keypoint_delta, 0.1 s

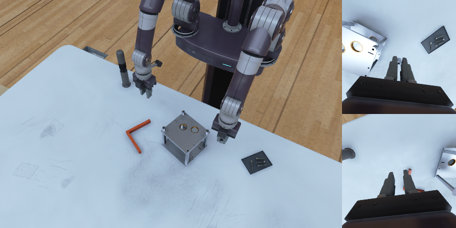R -120 959 802, 0 100 0, 82 0 -57, 26. L 203 940 546, 0 100 1, 88 0 -48, 14. Base. Camera 1863, 0 81 58, 100 0 0

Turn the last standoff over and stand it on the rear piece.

R504501498502500499503499501 L451492489488500505514500495 B500500500
